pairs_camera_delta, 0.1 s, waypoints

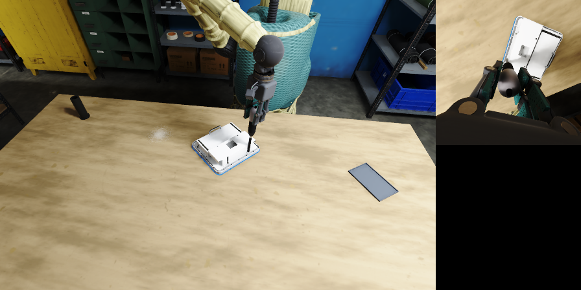R 129 -105 831, -6 69 72, -62 -59 52, 32. Base. Camera 750, -1 -68 -73

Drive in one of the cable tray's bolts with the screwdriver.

position x=+0 y=-1 z=-2 rotation rx=+0.0 ry=+0.3 rz=+0.9 grip=-10 | base forward=+0 left=+0 turn_left=+0.0
